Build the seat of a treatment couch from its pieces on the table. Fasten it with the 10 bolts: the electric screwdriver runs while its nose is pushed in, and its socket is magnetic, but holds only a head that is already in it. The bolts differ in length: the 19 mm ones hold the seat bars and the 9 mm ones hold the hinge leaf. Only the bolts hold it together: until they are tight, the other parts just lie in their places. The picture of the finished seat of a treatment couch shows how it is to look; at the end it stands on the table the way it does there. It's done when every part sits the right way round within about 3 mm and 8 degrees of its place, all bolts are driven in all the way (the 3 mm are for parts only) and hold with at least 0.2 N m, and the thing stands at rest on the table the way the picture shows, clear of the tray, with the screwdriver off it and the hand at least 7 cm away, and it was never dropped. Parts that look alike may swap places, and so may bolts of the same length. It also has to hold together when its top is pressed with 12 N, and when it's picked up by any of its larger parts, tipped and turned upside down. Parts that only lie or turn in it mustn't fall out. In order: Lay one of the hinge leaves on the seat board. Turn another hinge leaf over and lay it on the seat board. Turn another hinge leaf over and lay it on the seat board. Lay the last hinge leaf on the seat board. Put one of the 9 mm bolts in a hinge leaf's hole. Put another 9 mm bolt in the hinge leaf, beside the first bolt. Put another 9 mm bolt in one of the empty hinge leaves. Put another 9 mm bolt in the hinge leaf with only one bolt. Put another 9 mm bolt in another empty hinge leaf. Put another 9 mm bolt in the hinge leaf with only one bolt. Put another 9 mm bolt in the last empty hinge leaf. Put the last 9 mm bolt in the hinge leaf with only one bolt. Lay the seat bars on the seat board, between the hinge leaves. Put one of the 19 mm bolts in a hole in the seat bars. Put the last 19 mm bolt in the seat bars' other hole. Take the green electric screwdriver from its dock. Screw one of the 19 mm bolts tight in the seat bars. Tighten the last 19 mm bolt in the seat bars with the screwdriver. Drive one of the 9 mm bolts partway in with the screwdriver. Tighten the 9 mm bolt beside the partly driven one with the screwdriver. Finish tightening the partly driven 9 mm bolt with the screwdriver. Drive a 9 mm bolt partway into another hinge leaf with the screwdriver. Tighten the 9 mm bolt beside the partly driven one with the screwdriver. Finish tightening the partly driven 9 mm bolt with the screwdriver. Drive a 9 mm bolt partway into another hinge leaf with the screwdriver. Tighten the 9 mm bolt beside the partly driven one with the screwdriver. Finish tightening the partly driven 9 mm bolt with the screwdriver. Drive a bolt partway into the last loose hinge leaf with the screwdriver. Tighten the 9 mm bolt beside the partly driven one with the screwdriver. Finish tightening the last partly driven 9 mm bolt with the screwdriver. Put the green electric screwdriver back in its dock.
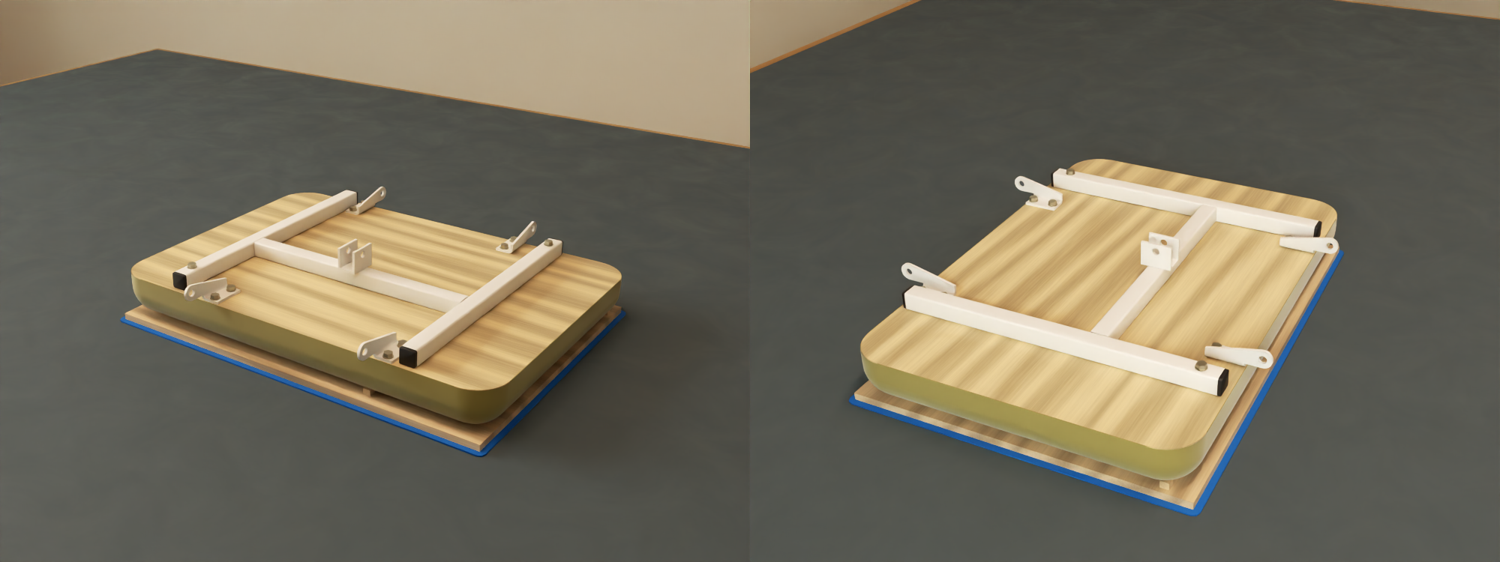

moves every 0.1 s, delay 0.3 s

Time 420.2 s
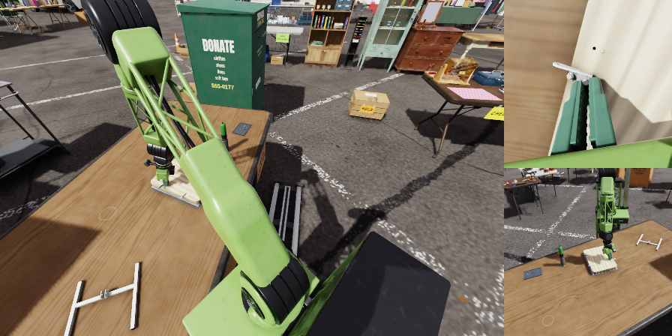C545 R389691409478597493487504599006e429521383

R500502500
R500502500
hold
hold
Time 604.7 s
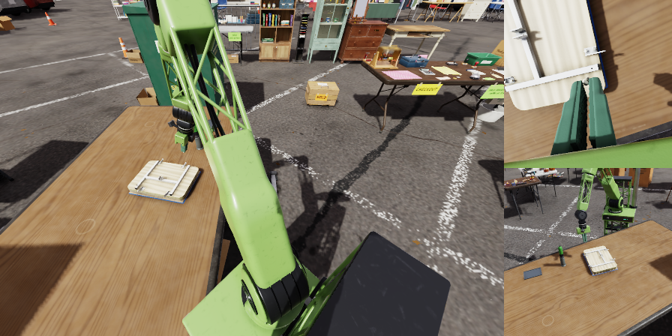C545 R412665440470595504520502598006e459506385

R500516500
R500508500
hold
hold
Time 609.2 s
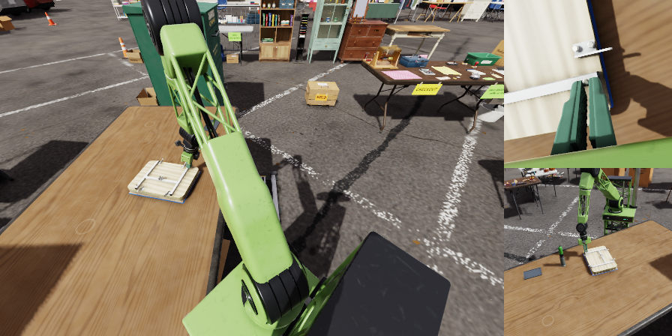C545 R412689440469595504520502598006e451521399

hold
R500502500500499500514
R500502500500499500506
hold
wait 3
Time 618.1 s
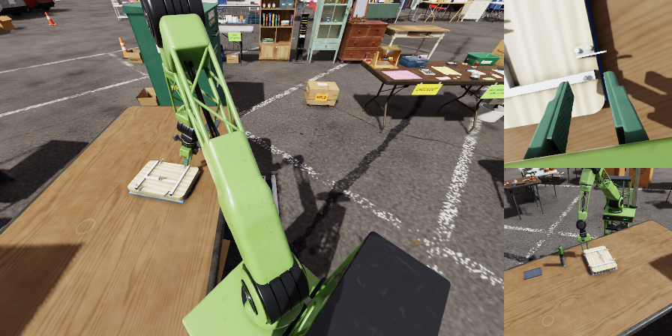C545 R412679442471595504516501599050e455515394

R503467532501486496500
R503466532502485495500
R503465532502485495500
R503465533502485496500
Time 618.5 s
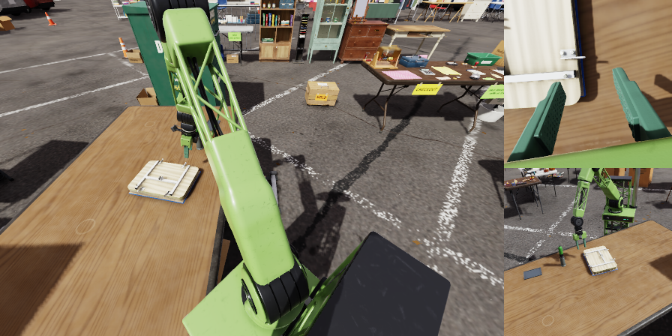C545 R413668453475597500498499600056e459512393

R503468535502484495500
R502470536502484495500
R502475538502483495500
R502482541502482494500
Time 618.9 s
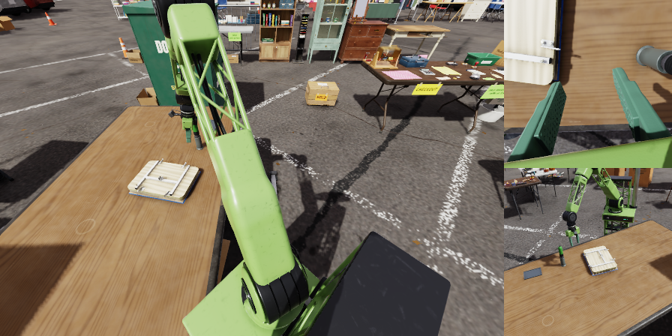C545 R414653468482598498476498597056e462511393

R502489543502481494500
R502495543502481494500
R503498538502483495500
R502500530502486496500
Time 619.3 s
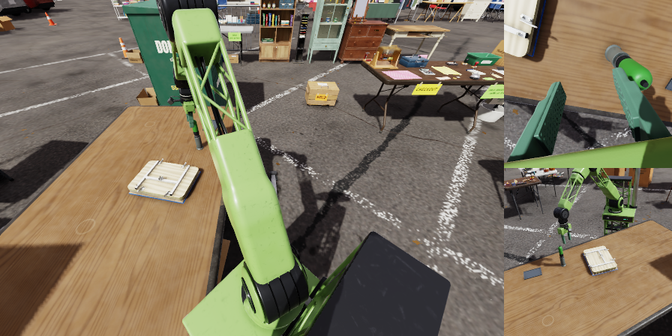C545 R415643484492600497451499587056e461517400

R502500519501491497500
R501499510501496499500
hold
hold
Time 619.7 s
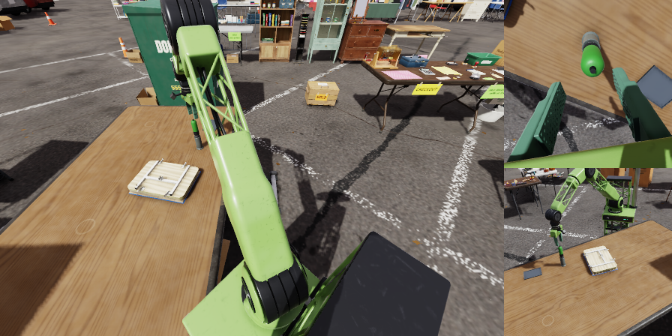C545 R416642498499600498434501575056e460524406

hold
hold
hold
hold
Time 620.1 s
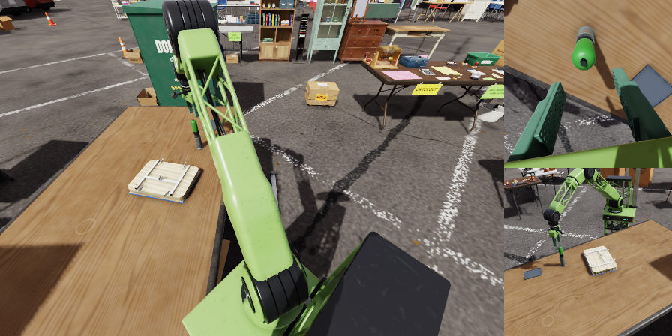C545 R416641501500600498431501572056e459525407

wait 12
R499502500500499500500
R498505498
R496510494
R495515492500500500490
R495521494
R496525497
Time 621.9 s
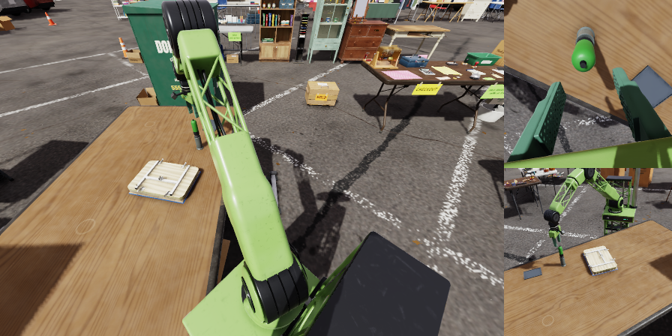C545 R415643500499600499430501572056e459525407

R499527498
R500527499
R500527500
R500526500
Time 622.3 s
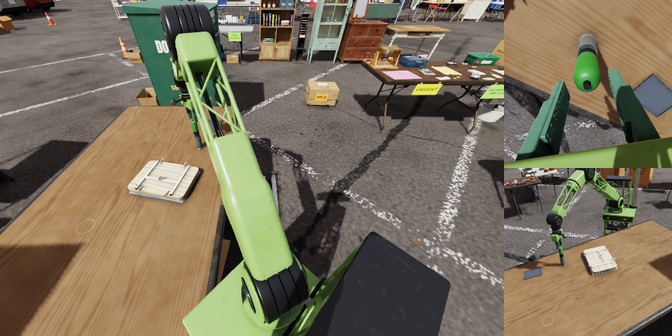C545 R413652498500600498430501572046e456529409

R500522499
R501518500
R500514500
R500509500
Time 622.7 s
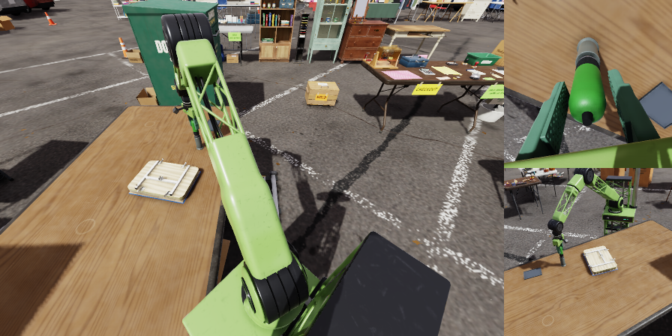C545 R413664497500600498430501572046e455534412

R500505500
hold
hold
hold
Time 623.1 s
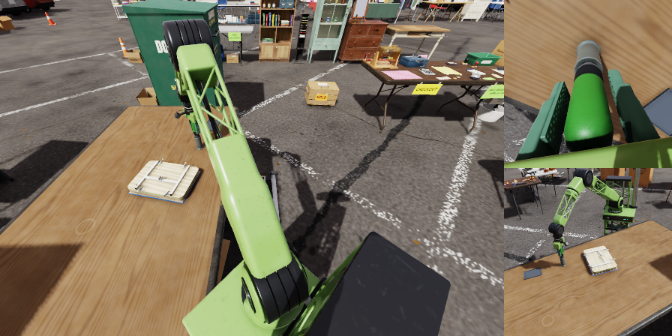C545 R413669497499600498430501572046e454536414

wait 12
R500500500500500499460
R500500500500500499460
R499501500500501500460
R500500500500501500467
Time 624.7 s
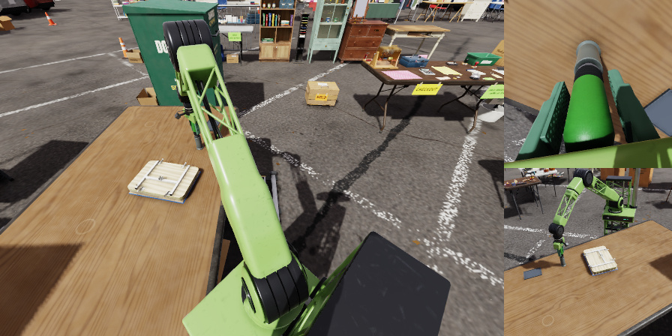C545 R413669497500600498430501572046e454536414

R500500499500500500500
hold
hold
hold
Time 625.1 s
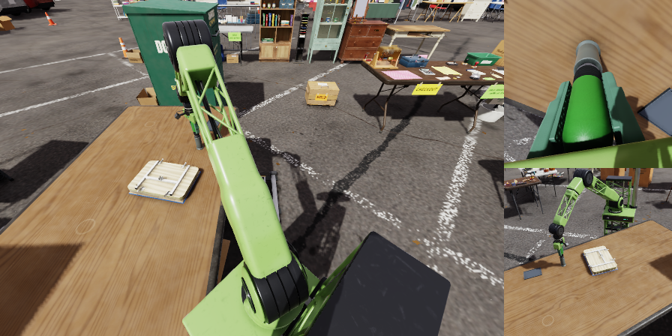C545 R413669498500600499431501572033e454536414

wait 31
R500499499
R500496499
R500492499
R500484500
R500477501
R500471500
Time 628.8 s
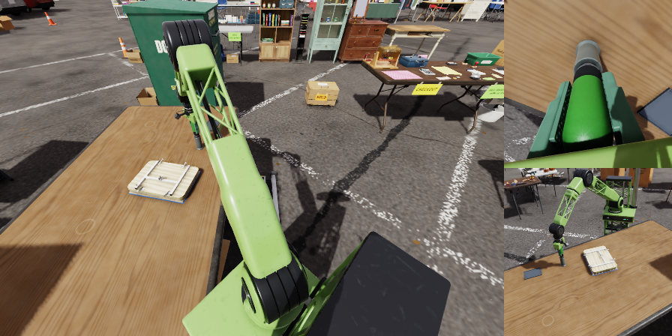C545 R413669497500600499431501572033e454536414

R501468500
R500465500
R500464499
R500468495500502500500
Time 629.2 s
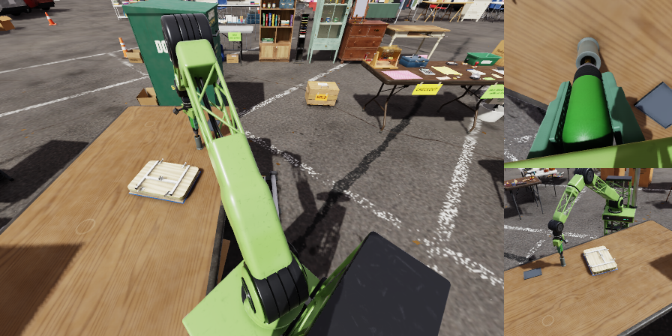C545 R413659497500600499431501572033e456530410

R500473491500504500500
R499481482500509500500
R498490472500514500500
R497498461499518500500
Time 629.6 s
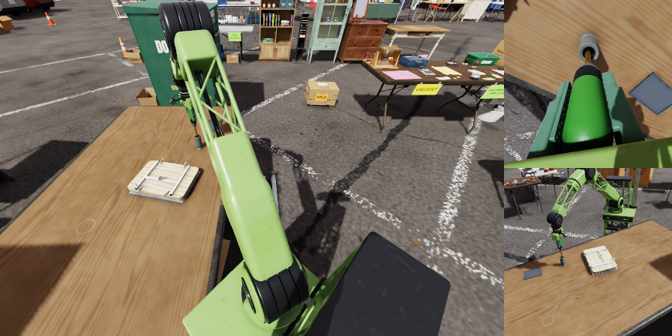C545 R414645496500600499432501573033e458523404

R497504454499522500500
R497508451499524500500
R497508450500524500500
R498508450499524500500
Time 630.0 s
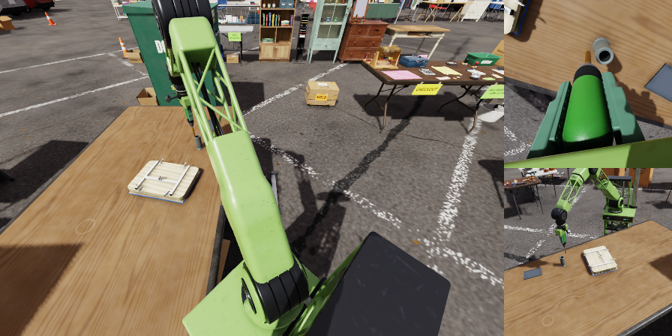C545 R413642483499600499450501587033e458514395

R498508450499524500500
R498508452499523499500
R498507454499522499500
R498506462500518500500
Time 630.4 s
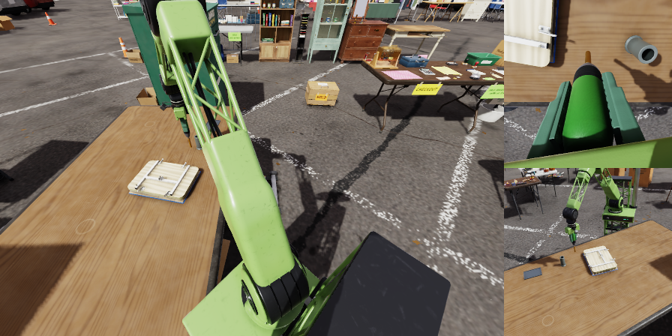C545 R412645464499600499480501598033e457508387

R499504471500514500500
R499502482499509500500
R499501491499504500500
hold
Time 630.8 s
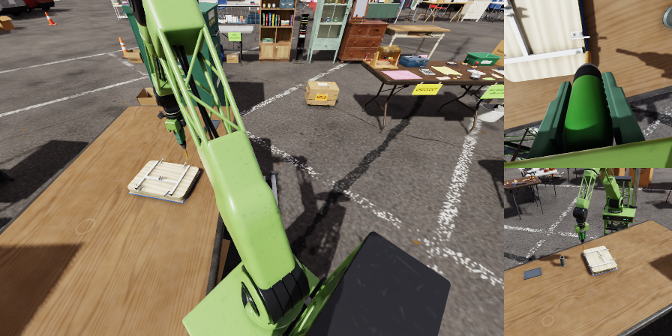C545 R411649444499600500514500599033e455501376

hold
hold
hold
hold
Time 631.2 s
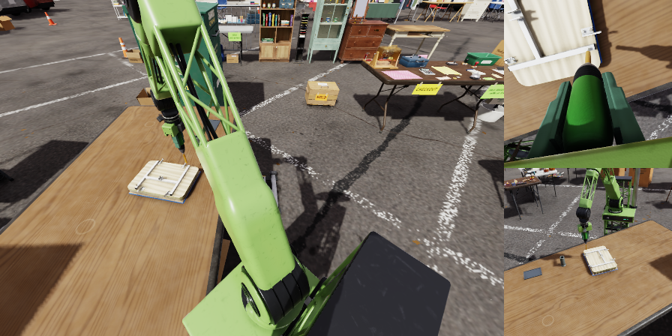C545 R411650440499600499520501598033e454501376

hold
R500499500500501500500
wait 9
R500501500
R500503501
R500506501
R500508501
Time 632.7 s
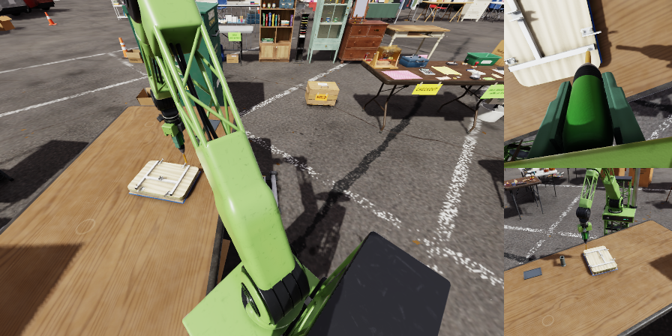C545 R411650440499600499521501598033e454501376

R500509500
R500508500
R500505500
R500503500
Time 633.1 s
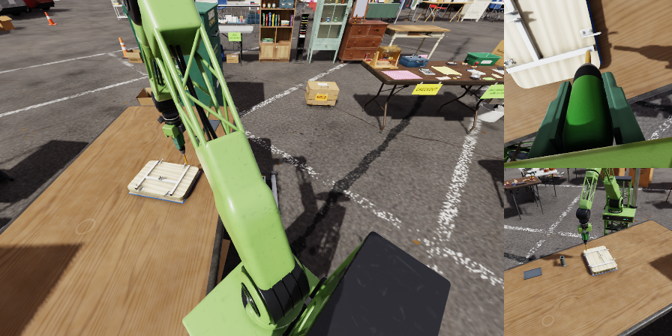C545 R411653440499600499521501598033e453503378

R501502500
R501501500
R500501500
hold
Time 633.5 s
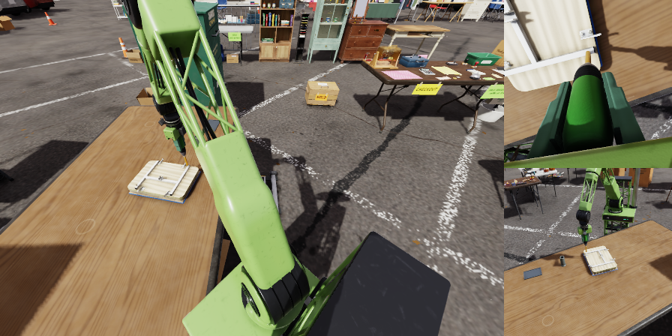C545 R411656441499600499521501598033e452504379

R500500500
R500500500
hold
hold
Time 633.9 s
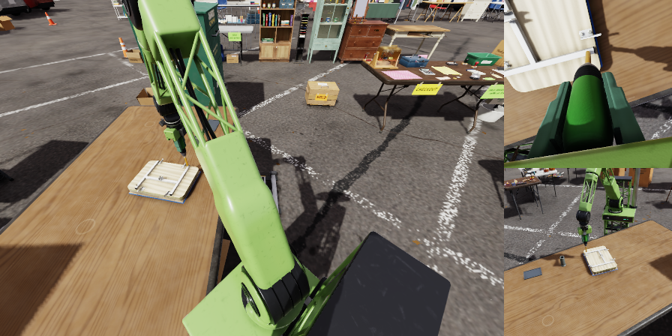C545 R411656441499600499521501598033e452504379

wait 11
R500501500
hold
R500502500
R500503500
R500504500
hold
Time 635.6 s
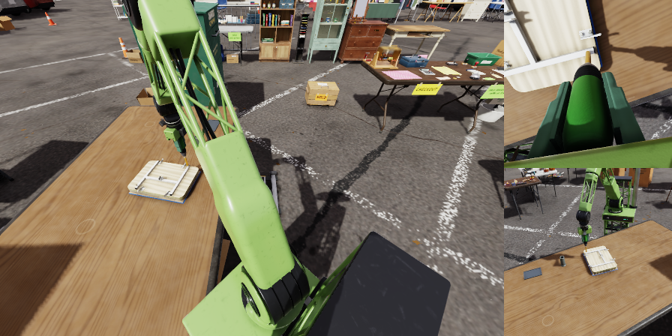C545 R411656441499600499521501598033e452504379

R500503500
hold
hold
R500503500
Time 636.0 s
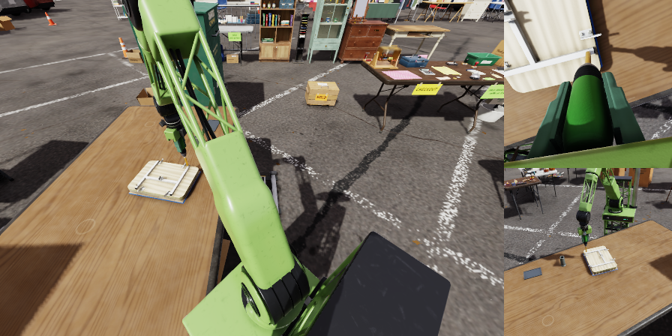C545 R411657441499600499521501598033e452504379

hold
hold
hold
hold
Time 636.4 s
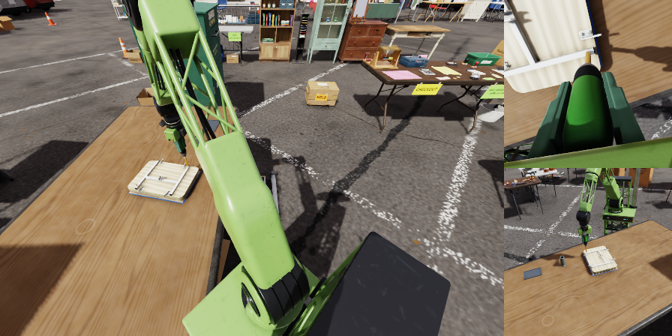C545 R411657441499600499521501598033e452504380

hold
R500503500
hold
hold
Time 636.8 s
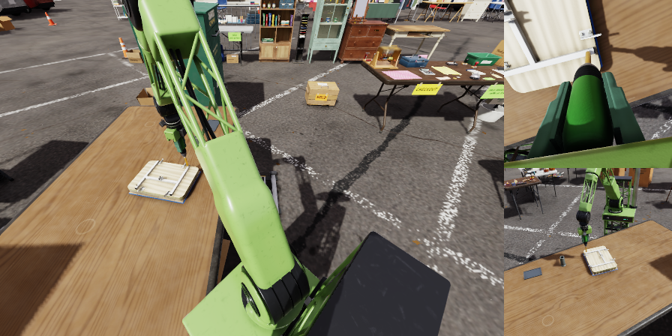C545 R411657441499600499521501598033e452504380

hold
R500503500
hold
hold
